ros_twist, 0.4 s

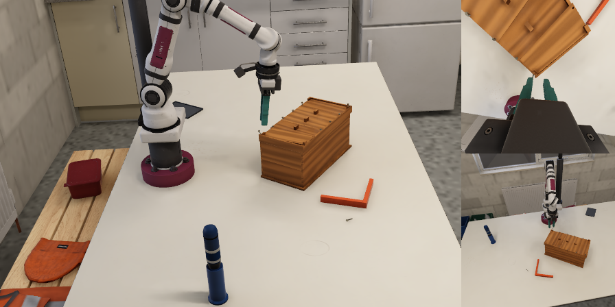R 319 -47 206, -11 0 -99, 13 -99 -1, 22. Camera 363 -1603 975, -8 87 -49, 100 5 -8

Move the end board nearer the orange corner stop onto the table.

twist: {linear: {x: 0.137, y: -0.080, z: -0.014}, angular: {x: 0.06, y: -0.18, z: 1.02}}
gripper: {position: 0.022}
